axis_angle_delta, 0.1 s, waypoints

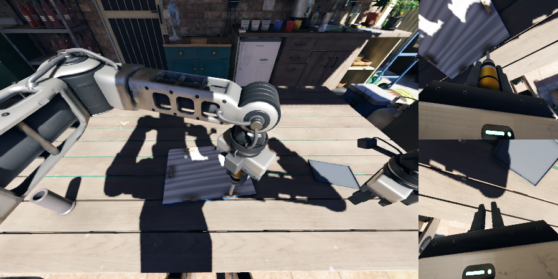R 269 -399 92, 0 0 -100, 50 -87 0, 14. L 302 -67 146, 0 1 -100, -69 -73 -1, 32. Base. Head 1 47. Camera 119 1 477, 68 1 -73, 2 -100 0

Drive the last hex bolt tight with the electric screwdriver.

right position: 0.0 0.0 0.0; rotation: 0.45 0.39 -0.81 0.7
left position: 0.1 0.0 0.1; rotation: -0.69 0.63 0.37 0.3; gripper: 2.0
base: 0.0 0.0 0.0
head: -0.1 -1.0
